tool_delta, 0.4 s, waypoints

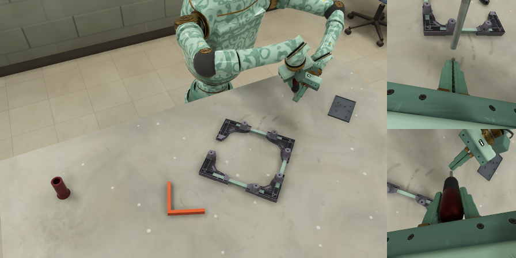R 390 825 966, 28 91 31, 89 -36 27, 32. L 446 986 1041, -52 61 -60, -76 0 65, 2. Base. Camera 1086, 0 75 66, 100 0 0

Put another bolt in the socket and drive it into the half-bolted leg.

R505500505501500500468 L500500500500500500498 B500500500
